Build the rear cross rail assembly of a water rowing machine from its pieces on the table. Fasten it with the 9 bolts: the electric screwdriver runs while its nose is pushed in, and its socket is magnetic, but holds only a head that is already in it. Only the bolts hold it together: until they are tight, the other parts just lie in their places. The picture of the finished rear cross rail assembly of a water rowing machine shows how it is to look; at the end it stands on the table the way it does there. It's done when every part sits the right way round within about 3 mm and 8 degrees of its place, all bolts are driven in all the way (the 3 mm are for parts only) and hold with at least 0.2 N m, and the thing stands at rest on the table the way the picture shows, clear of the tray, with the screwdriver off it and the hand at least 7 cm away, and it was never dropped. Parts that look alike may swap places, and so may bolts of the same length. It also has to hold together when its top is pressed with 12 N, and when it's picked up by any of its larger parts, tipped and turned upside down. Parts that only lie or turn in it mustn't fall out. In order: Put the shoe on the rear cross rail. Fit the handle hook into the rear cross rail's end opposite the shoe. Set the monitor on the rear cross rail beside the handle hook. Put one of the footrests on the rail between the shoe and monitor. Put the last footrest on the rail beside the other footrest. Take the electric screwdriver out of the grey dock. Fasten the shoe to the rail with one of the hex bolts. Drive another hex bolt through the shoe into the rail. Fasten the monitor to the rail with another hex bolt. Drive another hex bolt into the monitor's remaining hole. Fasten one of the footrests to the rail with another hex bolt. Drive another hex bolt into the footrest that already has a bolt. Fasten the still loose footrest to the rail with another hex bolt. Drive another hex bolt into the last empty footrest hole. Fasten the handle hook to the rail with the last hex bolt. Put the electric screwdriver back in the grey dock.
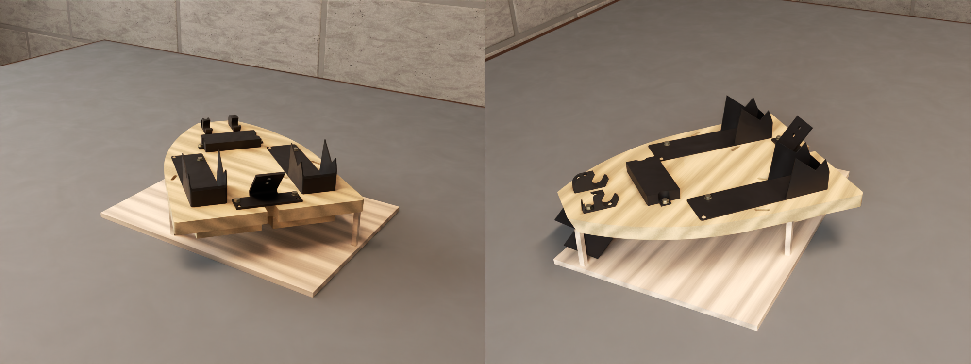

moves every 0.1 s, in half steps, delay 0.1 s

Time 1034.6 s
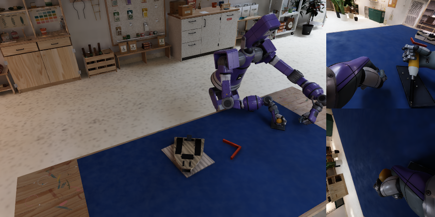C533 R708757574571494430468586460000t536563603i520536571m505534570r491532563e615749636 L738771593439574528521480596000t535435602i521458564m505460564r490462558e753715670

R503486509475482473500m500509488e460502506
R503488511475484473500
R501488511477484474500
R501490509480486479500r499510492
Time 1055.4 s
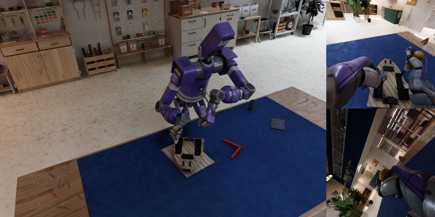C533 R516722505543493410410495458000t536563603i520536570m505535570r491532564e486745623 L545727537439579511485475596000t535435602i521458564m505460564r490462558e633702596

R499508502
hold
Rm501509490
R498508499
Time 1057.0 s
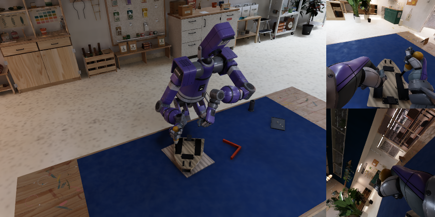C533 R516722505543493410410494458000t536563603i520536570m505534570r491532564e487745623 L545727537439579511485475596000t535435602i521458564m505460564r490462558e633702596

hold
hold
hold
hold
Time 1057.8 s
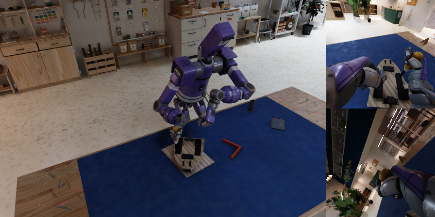C533 R516722505543493410410495457000t536563603i520536571m505535570r491532564e483743622 L545727537439579511485475596000t535435602i521458564m505460564r490462558e633702596

Rm500509490
hold
R498508499
hold
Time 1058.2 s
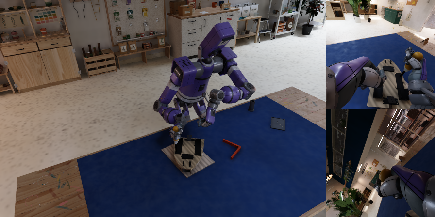C533 R516723505543493410410494457000t536563603i520536570m505535570r491532564e483743622 L545727537439579511485475596000t535435602i521458564m505460564r490462558e633702596

R498510499
hold
hold
hold
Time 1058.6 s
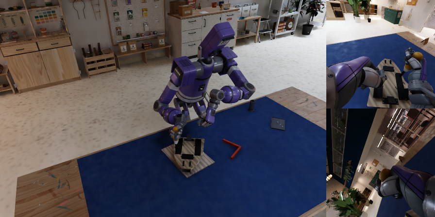C533 R516723505543493410410494457000t536563603i520535570m505534570r491532563e483743622 L545727537439579511485475596000t535435602i521458564m505460564r490462558e633702596

R497508501i501509488
hold
hold
hold
R500506500e496498499
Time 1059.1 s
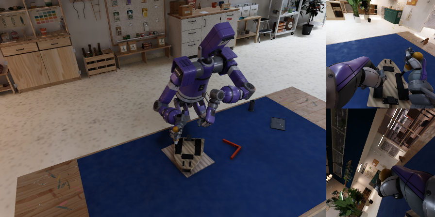C533 R516723505543493410410494457000t536563603i520536570m505534570r491532563e483743622 L545727537439579511485475596000t535435602i521458564m505460564r490462558e633702596

R499500502
R499496502
R500496500
R500500500
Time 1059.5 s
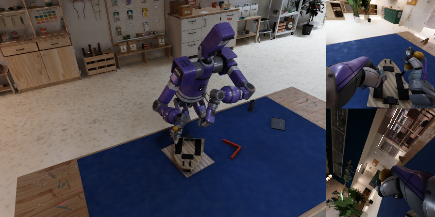C533 R516722505543493410410495457000t536563603i520536570m505534570r491532564e482742621 L545727537439579511485475596000t535435602i521458564m505460564r490462558e633702596

R499508502m501510490
R499514502
R500514500
hold
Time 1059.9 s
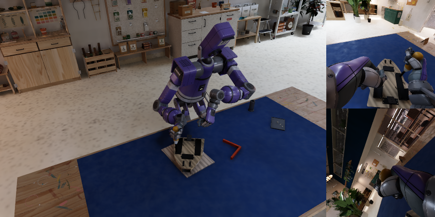C533 R516723505543492410410494457000t536563603i520535570m506534569r491532563e482743621 L545727537439579511485475596000t535435602i521458564m505460564r490462558e633702596

hold
Rm500510490
hold
Rm499510490
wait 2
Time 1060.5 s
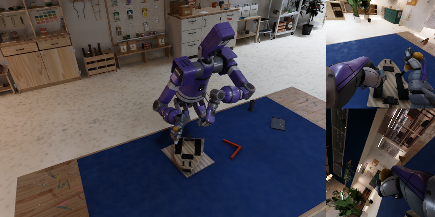C533 R516723505543493410410494457000t536563603i520535570m505534570r491532564e482743621 L545727537439579511485475596000t535435602i521458564m505460564r490462558e633702596

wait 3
R496508501499500497500
R491504501498500493500
R486502504499502489500
R482500505497502489500
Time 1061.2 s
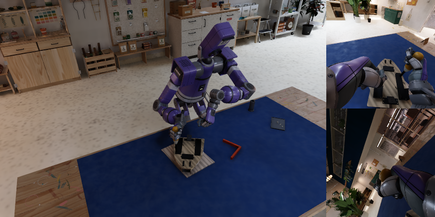C533 R515723505543491410410496457000t536563603i520535570m505534570r491532564e482743622 L545727537439579511485475596000t535435602i521458564m505460564r490462558e633702596

R482500503498500487500
R480500502498500487500
R482498503499500489500
R489498503499502491500i502509488
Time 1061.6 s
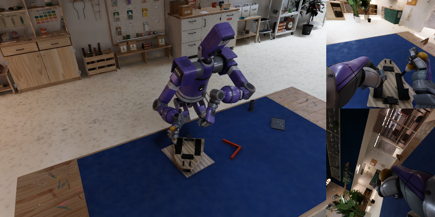C533 R511721506542487410410504457000t536563603i520536570m505534570r491532564e482743623 L545727537439579511485475596000t535435602i521458564m505460564r490462558e633702596

R496498501499502497500
R503496499501500503500
R509494499502500507500
R511492499501500509500
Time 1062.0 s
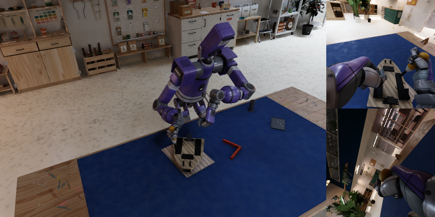C533 R511721506541486410409505458000t536563603i520536570m505534570r491532564e482743623 L545728537439579511485475596000t535435602i521458564m505460564r490462558e633702596

R515492499501500511500
R518498495504500514500
R516502495504500512500m501510490
R513500498503498509500i501509488
